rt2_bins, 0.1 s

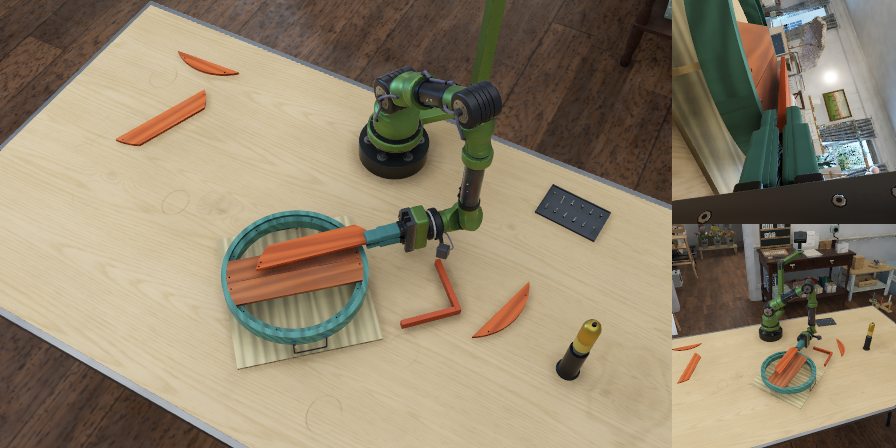R 284 -151 93, 0 -100 0, -7 0 100, 7. Camera 1132 -463 1468, -54 15 -83, 28 96 -1

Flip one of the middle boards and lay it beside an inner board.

0 128 128 134 128 98 128 255
